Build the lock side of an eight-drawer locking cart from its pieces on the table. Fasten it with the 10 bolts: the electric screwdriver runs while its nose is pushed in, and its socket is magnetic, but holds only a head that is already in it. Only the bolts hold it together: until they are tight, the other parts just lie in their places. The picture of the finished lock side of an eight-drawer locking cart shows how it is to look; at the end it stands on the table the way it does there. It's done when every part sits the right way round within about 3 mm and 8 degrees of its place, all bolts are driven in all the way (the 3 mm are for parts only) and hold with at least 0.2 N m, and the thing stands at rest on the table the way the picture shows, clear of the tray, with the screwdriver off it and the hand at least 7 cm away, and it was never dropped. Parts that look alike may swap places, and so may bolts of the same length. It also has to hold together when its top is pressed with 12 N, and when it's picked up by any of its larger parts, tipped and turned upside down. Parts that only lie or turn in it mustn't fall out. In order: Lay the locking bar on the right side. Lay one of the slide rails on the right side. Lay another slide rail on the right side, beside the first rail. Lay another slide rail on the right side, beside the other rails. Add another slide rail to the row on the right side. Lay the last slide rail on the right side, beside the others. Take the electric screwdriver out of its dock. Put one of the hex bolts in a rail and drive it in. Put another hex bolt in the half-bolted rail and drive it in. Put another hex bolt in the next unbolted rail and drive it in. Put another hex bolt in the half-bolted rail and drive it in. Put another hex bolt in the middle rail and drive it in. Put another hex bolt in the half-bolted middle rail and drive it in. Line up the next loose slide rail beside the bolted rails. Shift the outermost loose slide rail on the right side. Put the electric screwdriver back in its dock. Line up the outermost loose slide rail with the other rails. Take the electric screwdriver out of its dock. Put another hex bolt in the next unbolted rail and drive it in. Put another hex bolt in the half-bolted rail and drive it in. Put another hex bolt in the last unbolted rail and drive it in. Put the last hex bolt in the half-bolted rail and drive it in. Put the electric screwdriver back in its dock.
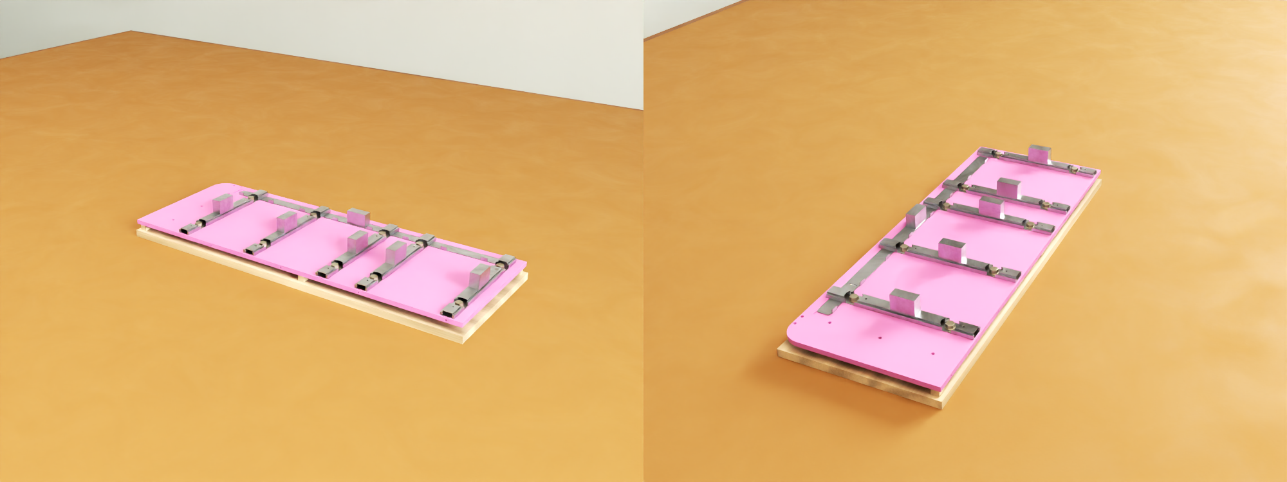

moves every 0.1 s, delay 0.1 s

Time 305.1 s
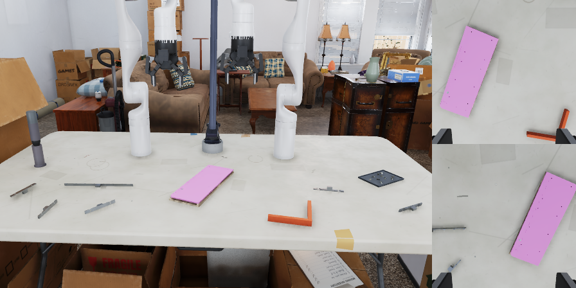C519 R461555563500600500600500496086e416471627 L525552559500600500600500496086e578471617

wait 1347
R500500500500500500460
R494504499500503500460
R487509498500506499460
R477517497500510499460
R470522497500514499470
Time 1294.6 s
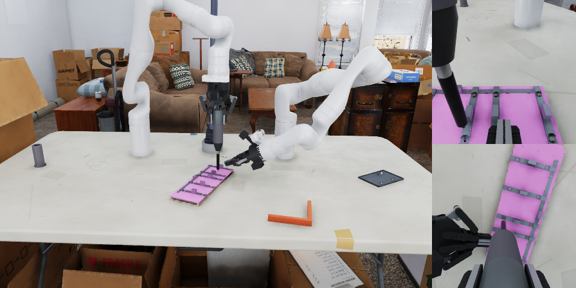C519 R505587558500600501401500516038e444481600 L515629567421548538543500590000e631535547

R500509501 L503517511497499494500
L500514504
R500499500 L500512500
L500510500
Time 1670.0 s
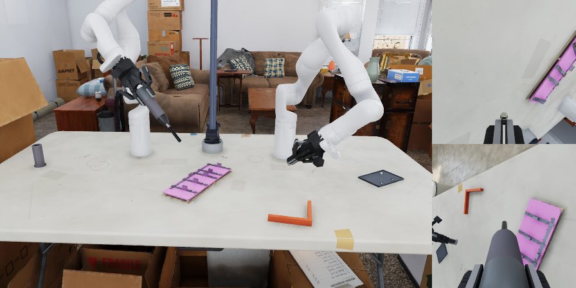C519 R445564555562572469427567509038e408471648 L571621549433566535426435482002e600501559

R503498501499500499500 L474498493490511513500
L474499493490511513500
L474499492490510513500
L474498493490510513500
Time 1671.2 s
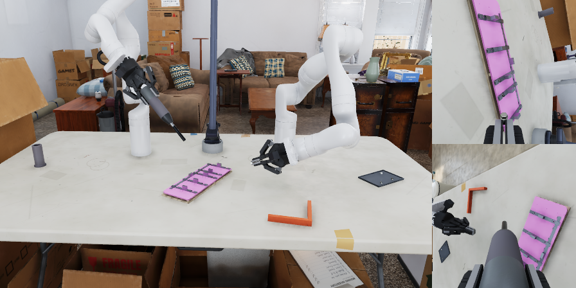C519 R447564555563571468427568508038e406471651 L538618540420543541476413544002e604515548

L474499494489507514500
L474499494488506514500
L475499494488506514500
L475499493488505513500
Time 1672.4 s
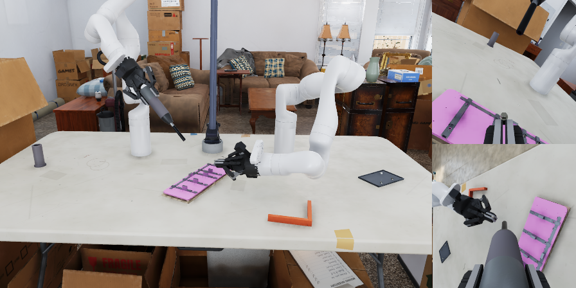C519 R447564555563571468427568508038e406471651 L503616532412515546536457583002e605542533

L473499499487502514500e492521492
L473498501487501514500
L474497504487501514500
L476500507487500514500
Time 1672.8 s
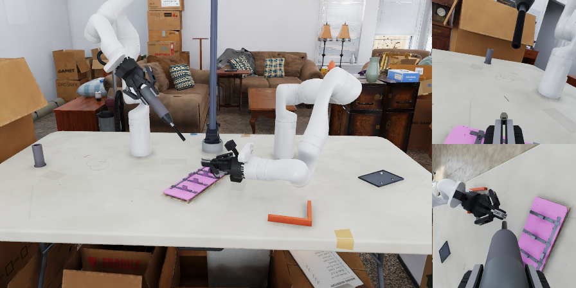C519 R447564555563571468427568508038e406471651 L492615532411506546544482588002e602551530

L477500509489500512500
L479500509492500509500
L483499507495500505500
L491500505498500502500
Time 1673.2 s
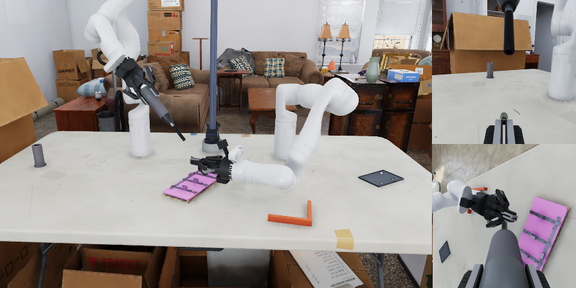C519 R447564555563571468427568508038e406471651 L483615535411500546546500589002e600558528

hold
hold
hold
hold
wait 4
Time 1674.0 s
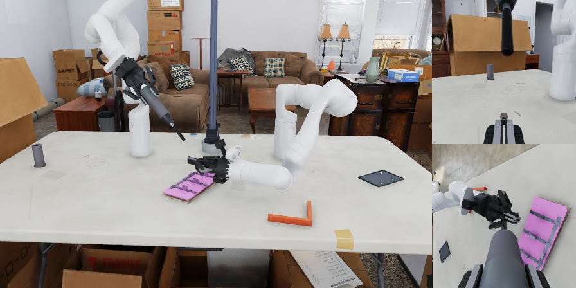C519 R447564555563571468427568508038e406471651 L483615536411500546546500589002e600558528

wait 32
R504499501501500501500 L500503504499500499500
R511501501502500503500 L501508510498500496500
R516503501503500505500 L501511515497500494500
R517504501504500508500 L501513517496500493500
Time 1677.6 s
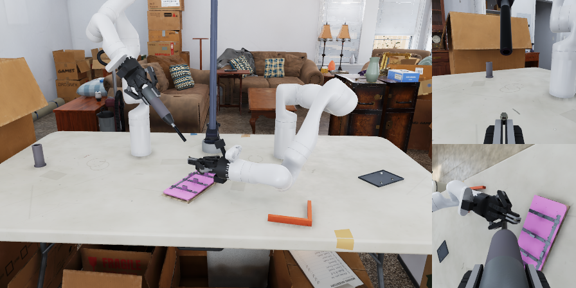C519 R450565555560574469425565509038e406472651 L483617539411504546546500589002e600556529

R516504500505500510500 L501514519496500492500
R516503500506500511500 L500513519496500492500
R516503501506499511500 L500513518496500493500
R517502501505499511500 L499513518496500493500
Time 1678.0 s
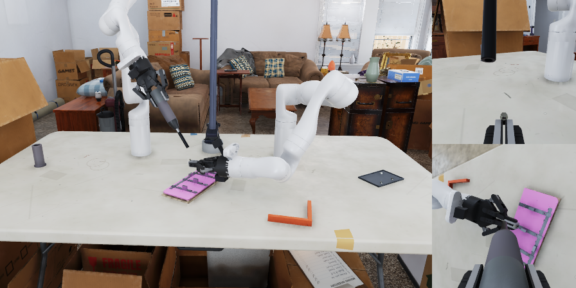C519 R456567556550583475417554514038e407471648 L483622545412514545546500589002e600551530

R518504500506500511500 L496510515497500493500e490484503
R519504500506500512500 L491505512497500494500
R519505501507500513500 L491503508498500496500
R521504501507500514500
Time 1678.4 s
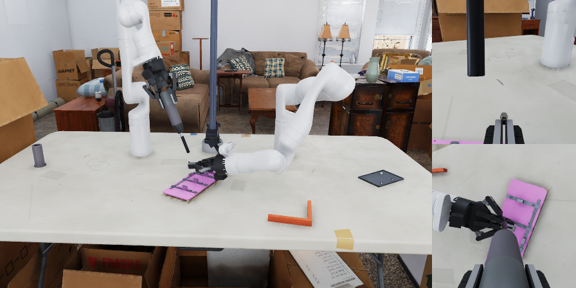C519 R463569556534593483409537518038e412470640 L481626552413524544545500589002e596545531

R522504501508500515500 L499500501499500499500
R523504501508500515500 L500500500
R520504500508500514500
R516504500506500511500
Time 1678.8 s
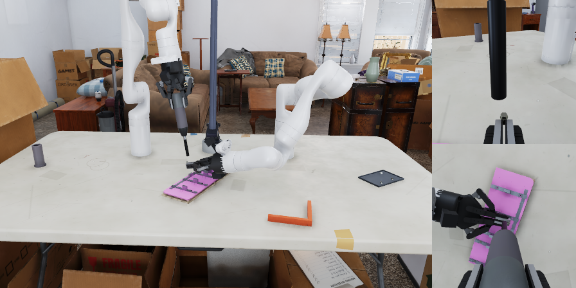C519 R472571556513599494403514521038e422471627 L480626553414526544546501589002e595544531

R510503500504500507500
hold
hold
R500498500500500500500
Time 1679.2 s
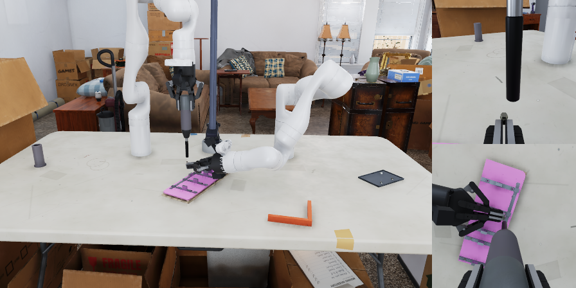C519 R477572556501600500402501521038e431473618 L480627553414526544546501589002e595544531

hold
hold
hold
hold
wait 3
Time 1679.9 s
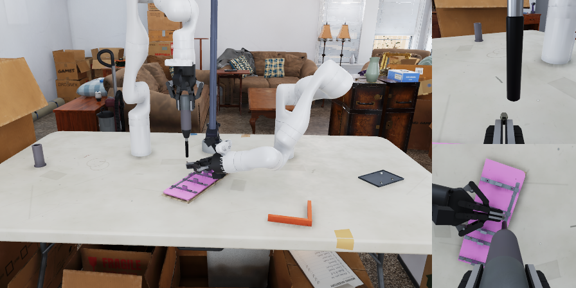C519 R477572556501600500402501521038e431473618 L480627553414526544546501589002e595544531

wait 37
R500500498500499500500
R501503495
R501505494500499501500
R500504496
R500502498500499500500 L500499500
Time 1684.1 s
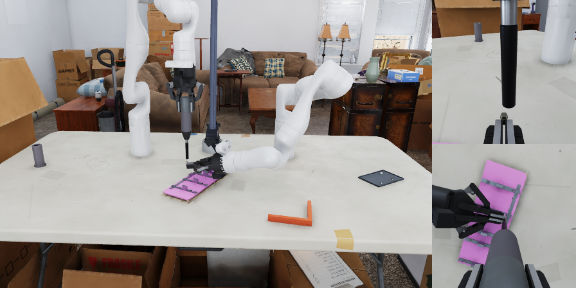C519 R477574555500600501402500520038e433473617 L480627553414526544546501589002e595544531

R499503499
R500503499
hold
R501500500
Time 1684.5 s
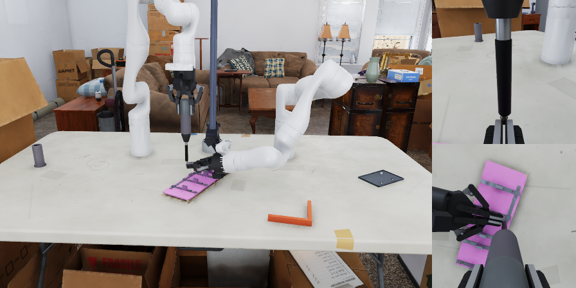C519 R477576554500600501402500519038e433474616 L480626553414526544546501589002e595544531

hold
hold
hold
hold
R500499500
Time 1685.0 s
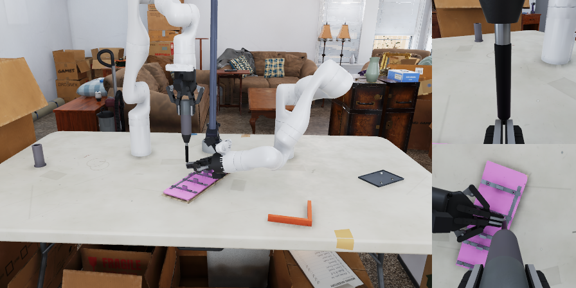C519 R477576554500600500402500519038e433474616 L480626553414526544546501589002e595544531

R500500500
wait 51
L500500500500500500506
hold
hold
hold
hold
hold
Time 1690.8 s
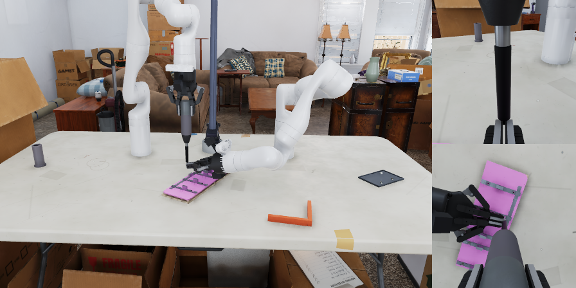C519 R477576554500600500402500519038e433474616 L480626553414526544546501589002e595544531

hold
R500499500
hold
hold
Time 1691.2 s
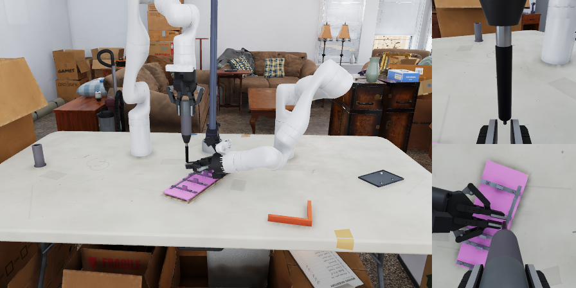C519 R477576554500600501402500519038e433474616 L480626553414526544546501589012e595544531

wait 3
L502500499
L504500497
L508501495499500498500
L512501494497501495488
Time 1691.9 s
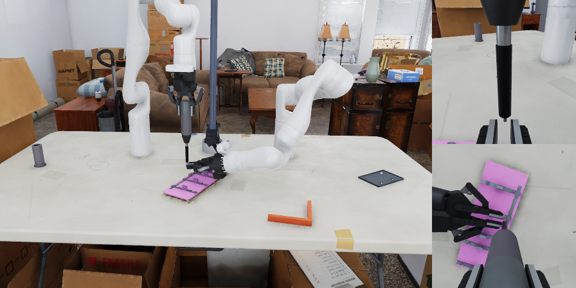C519 R477577554500600501402500519038e433474616 L481627552414527544546501589012e596543531

R500504501 L515503492495502491500
R499512503 L517504490493503487500
R499520504 L517509490492503485500
R500523503 L514513491492503486500
